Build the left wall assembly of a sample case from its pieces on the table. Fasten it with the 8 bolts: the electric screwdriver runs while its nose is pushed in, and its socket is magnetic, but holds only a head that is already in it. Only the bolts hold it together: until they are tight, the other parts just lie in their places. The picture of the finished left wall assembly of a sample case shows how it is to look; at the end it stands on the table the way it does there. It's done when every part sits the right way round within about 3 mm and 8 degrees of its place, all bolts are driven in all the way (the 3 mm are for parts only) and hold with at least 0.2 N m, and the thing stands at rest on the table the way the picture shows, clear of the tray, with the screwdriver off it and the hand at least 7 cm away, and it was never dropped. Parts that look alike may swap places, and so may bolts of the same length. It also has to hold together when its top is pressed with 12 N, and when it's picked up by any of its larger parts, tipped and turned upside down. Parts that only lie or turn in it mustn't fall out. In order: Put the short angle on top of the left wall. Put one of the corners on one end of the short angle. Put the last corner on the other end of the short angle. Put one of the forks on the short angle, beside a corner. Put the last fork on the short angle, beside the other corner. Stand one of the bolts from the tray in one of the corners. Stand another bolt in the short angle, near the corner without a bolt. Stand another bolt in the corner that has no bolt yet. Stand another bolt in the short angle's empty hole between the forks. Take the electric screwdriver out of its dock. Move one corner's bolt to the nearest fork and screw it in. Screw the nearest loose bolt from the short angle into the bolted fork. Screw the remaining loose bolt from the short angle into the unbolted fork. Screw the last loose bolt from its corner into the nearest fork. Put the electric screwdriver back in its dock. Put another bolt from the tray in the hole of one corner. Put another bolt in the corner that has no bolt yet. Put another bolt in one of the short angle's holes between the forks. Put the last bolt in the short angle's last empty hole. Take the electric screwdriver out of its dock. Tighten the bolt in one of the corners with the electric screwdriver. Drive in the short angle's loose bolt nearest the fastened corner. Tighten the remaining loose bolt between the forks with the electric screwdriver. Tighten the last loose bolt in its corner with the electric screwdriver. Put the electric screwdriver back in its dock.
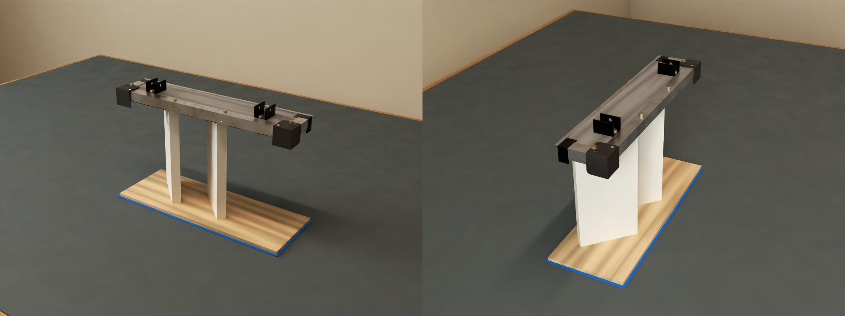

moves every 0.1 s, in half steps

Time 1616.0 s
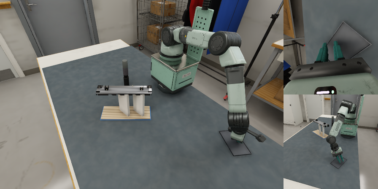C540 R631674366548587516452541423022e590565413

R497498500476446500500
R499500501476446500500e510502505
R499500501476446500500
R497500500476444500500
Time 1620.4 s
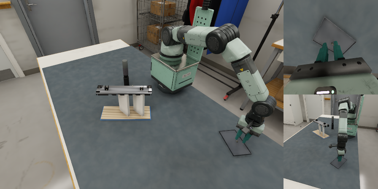C540 R626669362498600497419500558022e586559412

R499506499496454504500
R499520499497468503500
R500526500499482501500
R499524499
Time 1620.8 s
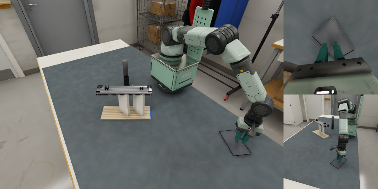C540 R626672362497600494406500535022e585561412

R500518500
R500512500
R501506501
hold
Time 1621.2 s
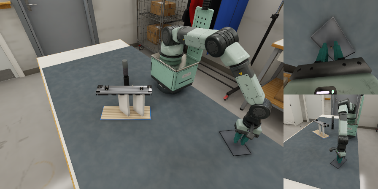C540 R626675362497600494406500535022e586563411

hold
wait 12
R500502500500498500503
R501508499500494500500
R501512499500492500500
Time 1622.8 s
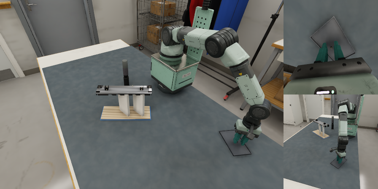C540 R626676362497600494406500533025e586563411

R500512500500496500496
R500508500
R500508500
R500506500
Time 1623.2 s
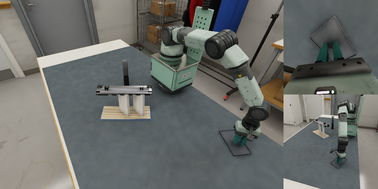C540 R626678362498600494405500532020e586565411

R500506500
R500506500
R500506500
R500504500
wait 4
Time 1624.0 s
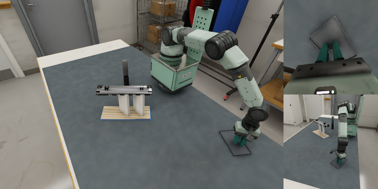C540 R626679362498600494405500532020e586566410

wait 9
R499504501500500500481
hold
hold
hold
R500504500
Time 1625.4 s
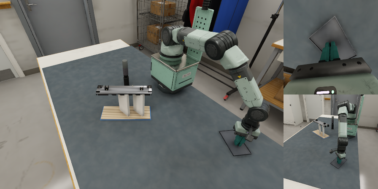C540 R626679362498600494405500532006e586566410

hold
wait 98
R500496500
R499488501
R490466498e498466507
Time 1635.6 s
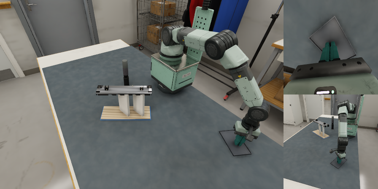C540 R626678362498600494405500532006e586565411

R479446495497498500500
R461428487496496501500
R440422481494496503500
R423422478493496504500
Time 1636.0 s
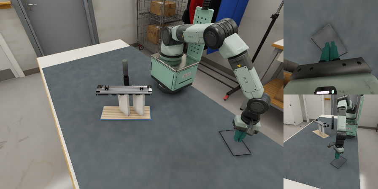C540 R619664360497600491405500530006e581553413

R412426477491496502500
R409436480491494502500
R406440482490494504500
R407446487490494504500
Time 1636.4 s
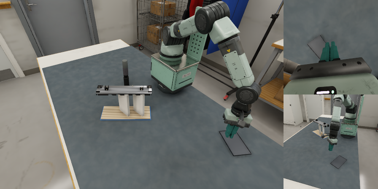C540 R600650355496599484404500526006e569538416

R401450489487494504500
R393454492487494504500
R394458496488492505500
R394460499489492502500
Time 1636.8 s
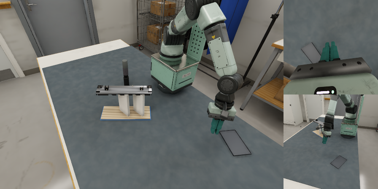C540 R579641353495597475402500522006e557528421

R394460502487492504500
R393462507487494504500
R392464511486494502500
R390466516486492502500
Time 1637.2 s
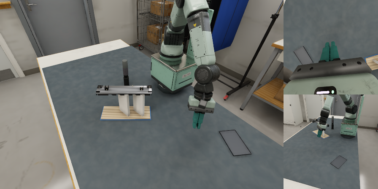C540 R557633354495594465401501517006e546519429

R389468520486492502500
R393470524486492502500
R394472528486490502500
R396474534483490502500
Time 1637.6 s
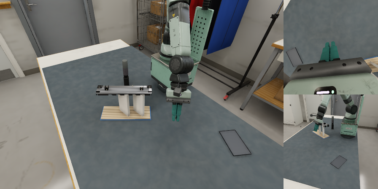C540 R535627359496589455400501510006e534512439

R396474540483492502500
R400476544482492500500
R398478549482490500500
R407482555483488499500e418496571
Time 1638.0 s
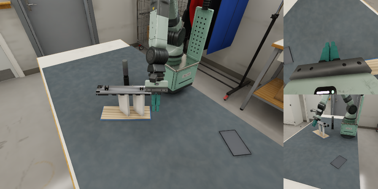C540 R513622368499583444400501503006e522509450

R409482558482488500500e415500579
R409484563480490499500
R414486566477490499500
R418488571476488497500
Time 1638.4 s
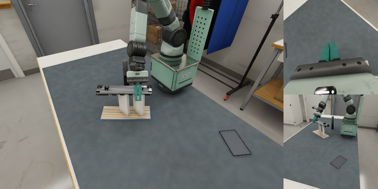C540 R495618380504574433400501495006e506509467

R422490575476486497500
R425494581475486496500
R433494582473484497500
R436498584471484494500
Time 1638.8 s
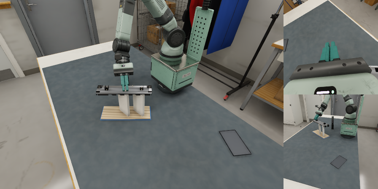C540 R480616396513560421401501485006e495512481

R439500587468482494500
R447506588466480493500
R459508583465480491500
R472514568468482488500
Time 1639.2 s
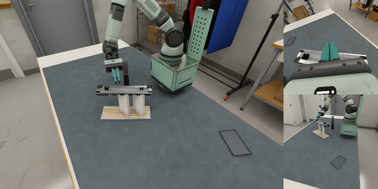C540 R469617414527539412404501471006e483523494

R479520557468482488500
R488526538475484490500
R493532525483490493500
R499530511492494497500
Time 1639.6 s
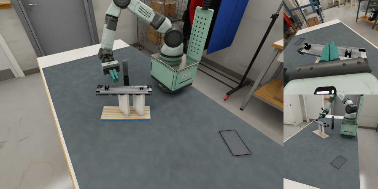C540 R466622423538521410408502461006e472537501

R498526504
R500518500
R500514497
hold
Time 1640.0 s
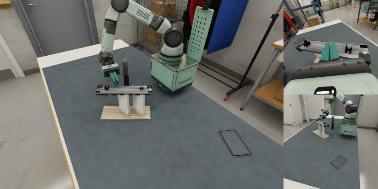C540 R466626423540520410408502460006e470542502

R500502500
hold
hold
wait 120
R500502500
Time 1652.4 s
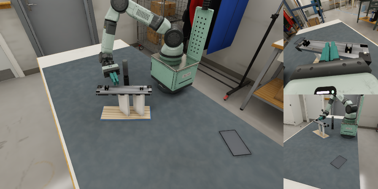C540 R466626423539520410408502460006e470542502

hold
R499504501
R499504501
R500506500
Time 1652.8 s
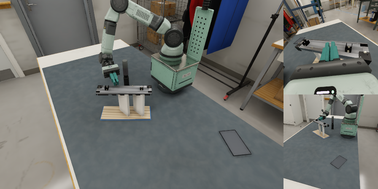C540 R466627424540520410408502460006e469542502

hold
R500504500
hold
R497502500
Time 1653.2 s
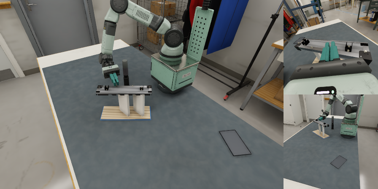C540 R466628424539520410408502460006e469543502

R497502500
hold
R501502499
R501502499
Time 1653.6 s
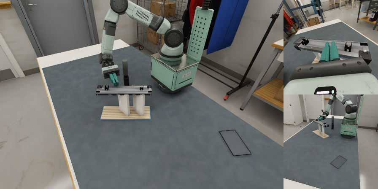C540 R465628423539520410408502460006e469543502

R503502500
hold
R501504501500500500500
R501502501
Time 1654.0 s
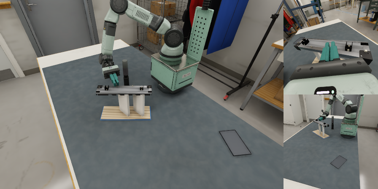C540 R466628424539519410408502460006e469544502

R499500501
hold
R500502500
hold
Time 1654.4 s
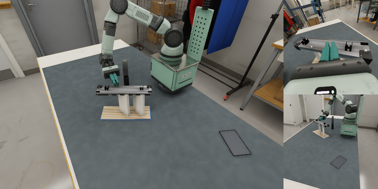C540 R466628424539519410408502460006e469544502

R500502500
R500504500
hold
R500504500
